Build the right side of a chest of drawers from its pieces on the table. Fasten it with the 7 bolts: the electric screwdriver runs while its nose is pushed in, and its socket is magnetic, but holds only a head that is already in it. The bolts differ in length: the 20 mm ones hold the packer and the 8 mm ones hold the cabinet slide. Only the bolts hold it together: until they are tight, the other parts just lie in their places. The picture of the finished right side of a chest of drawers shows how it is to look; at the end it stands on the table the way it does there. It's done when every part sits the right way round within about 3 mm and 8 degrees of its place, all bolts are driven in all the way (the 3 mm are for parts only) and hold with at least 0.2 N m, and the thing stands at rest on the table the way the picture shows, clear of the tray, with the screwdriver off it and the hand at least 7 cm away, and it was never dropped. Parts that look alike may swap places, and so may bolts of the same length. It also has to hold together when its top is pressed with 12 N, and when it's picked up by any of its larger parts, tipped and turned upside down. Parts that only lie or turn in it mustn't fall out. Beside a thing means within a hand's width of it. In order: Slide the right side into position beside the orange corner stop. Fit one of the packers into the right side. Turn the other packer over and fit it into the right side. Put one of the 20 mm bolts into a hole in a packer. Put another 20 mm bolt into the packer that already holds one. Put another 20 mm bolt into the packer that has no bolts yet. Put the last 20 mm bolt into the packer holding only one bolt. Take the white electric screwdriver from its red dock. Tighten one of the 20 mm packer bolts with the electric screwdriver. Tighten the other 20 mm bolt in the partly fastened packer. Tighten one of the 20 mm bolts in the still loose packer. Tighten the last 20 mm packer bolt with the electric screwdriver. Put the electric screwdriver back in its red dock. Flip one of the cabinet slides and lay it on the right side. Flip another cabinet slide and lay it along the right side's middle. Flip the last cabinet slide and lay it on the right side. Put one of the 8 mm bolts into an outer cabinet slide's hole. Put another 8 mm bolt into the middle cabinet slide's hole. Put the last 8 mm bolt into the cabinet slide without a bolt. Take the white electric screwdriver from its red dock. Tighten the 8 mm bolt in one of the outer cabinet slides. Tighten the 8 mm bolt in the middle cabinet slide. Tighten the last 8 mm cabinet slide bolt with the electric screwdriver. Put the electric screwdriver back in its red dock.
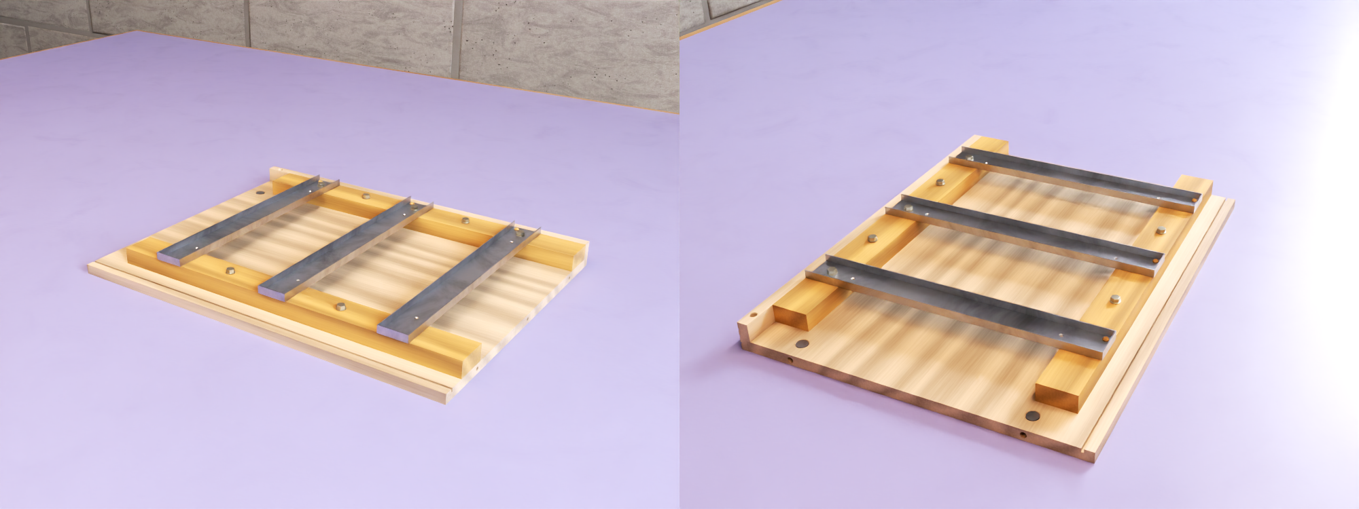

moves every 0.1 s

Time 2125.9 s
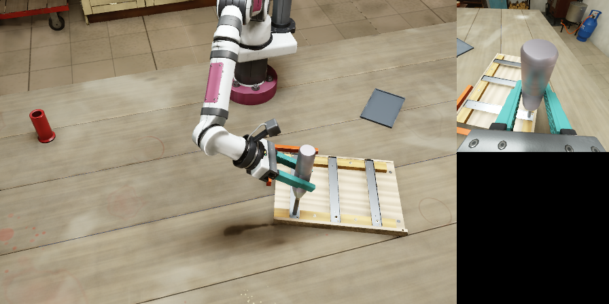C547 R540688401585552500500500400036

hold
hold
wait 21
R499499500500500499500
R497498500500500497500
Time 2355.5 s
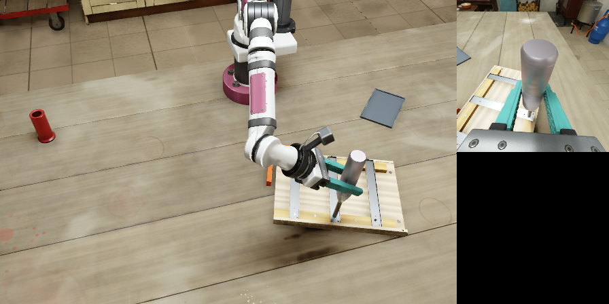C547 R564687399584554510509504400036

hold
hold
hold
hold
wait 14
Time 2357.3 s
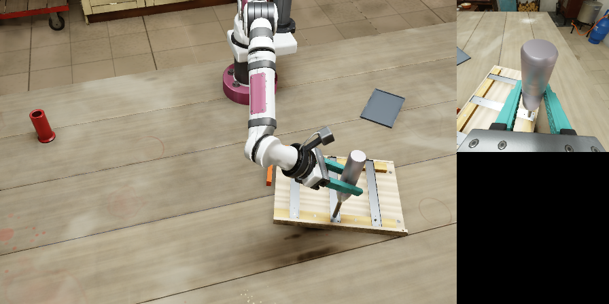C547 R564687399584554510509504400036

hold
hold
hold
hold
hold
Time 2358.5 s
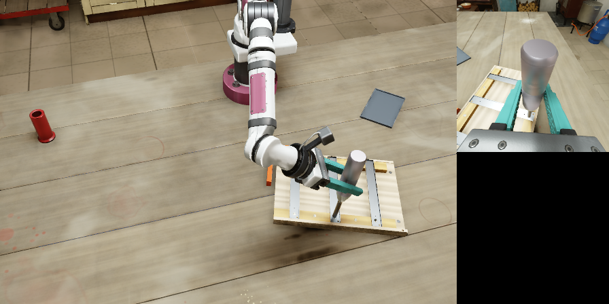C547 R564687399584554510509504400036

hold
hold
hold
hold
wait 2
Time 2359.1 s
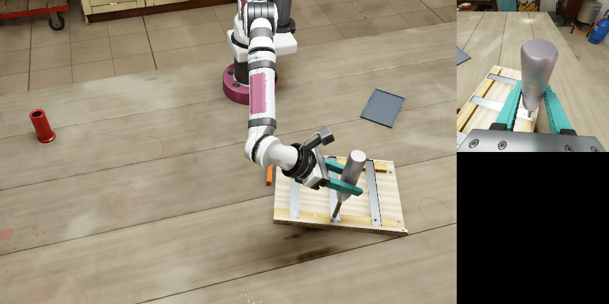C547 R564687399584553510509504400036

hold
hold
hold
hold
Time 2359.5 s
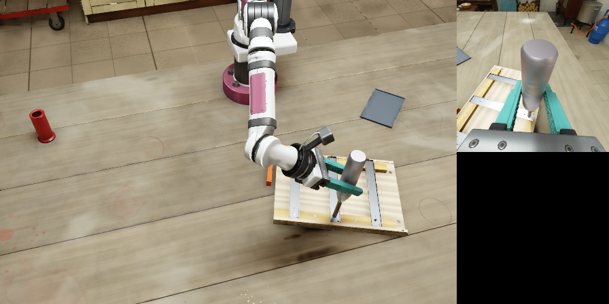C547 R564687399584553510509504400036

hold
hold
hold
hold
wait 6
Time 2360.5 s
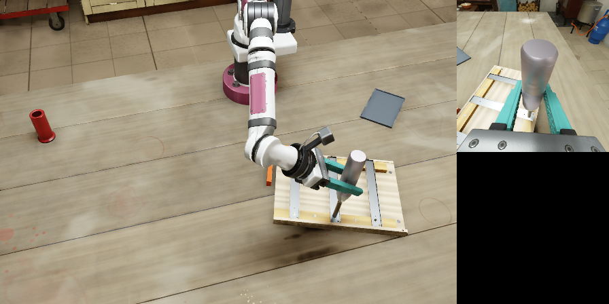C547 R564687399584553510509504400036

hold
hold
hold
hold
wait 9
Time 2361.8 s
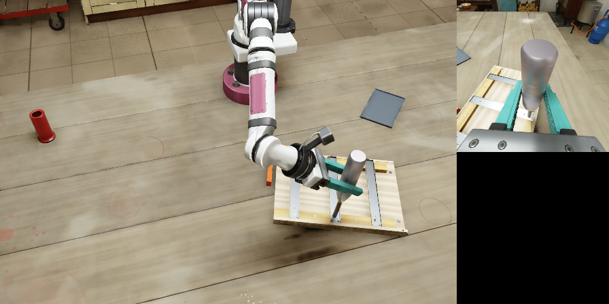C547 R564687399584553510509504400036

hold
hold
hold
hold
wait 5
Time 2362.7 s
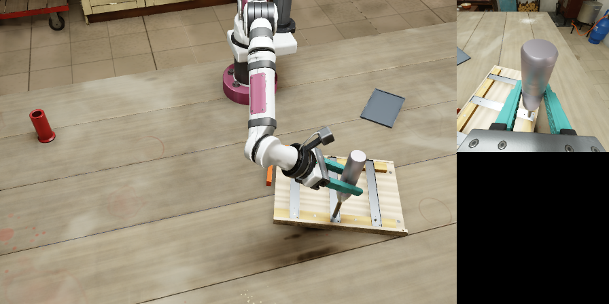C547 R564687399584553510509504400036

hold
hold
hold
hold
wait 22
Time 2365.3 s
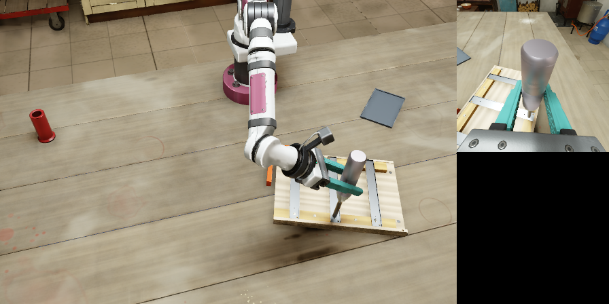C547 R564687399584553510509504400036

hold
hold
hold
hold
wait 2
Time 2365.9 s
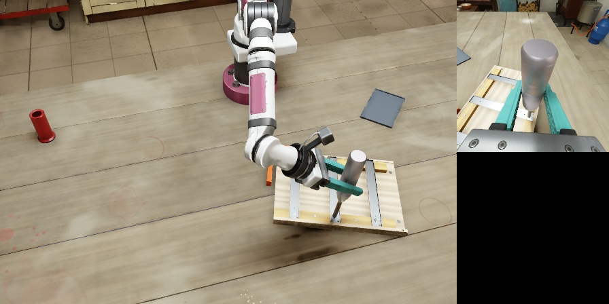C547 R564687399584553510509504400036

hold
hold
hold
hold
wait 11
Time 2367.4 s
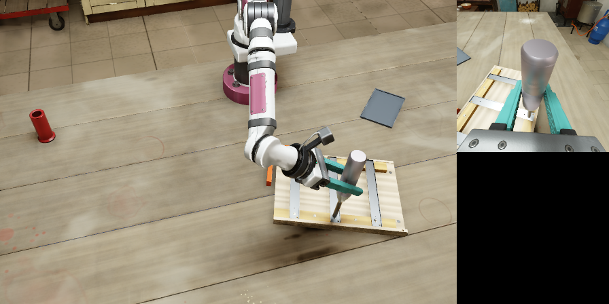C547 R564687399584553510509504400036

hold
R500499500
R500498500500500500500
hold
R500499500
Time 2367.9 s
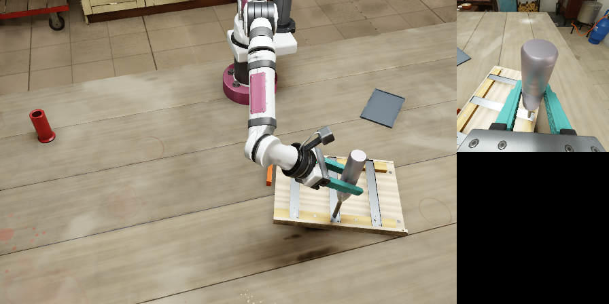C547 R564687399584553510509504400036

hold
hold
hold
hold
